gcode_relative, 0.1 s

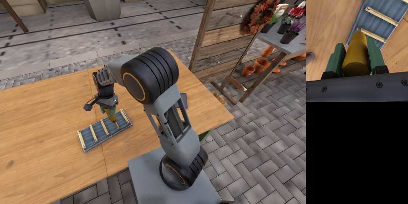R 429 213 224, -19 19 -96, 70 71 0, 36. Base. Camera 9 138 774, 56 -23 -79, -38 -92 0

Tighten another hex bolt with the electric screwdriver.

G91 G1 X-0.1 Y0.0 Z-1.1 A0.0 B0.0 C0.0 S25.8
